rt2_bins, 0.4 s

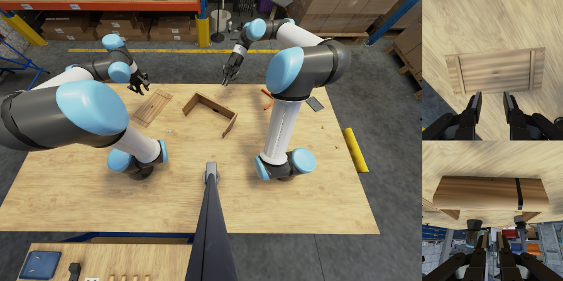R 535 -80 199, -67 43 -61, -52 -85 -2, 12. L 493 410 172, 1 -1 -100, -83 56 -1, 34. Camera -103 0 839, 38 0 -93, 1 -100 0

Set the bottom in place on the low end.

0 126 132 123 130 139 126 220 126 139 117 127 128 140 155
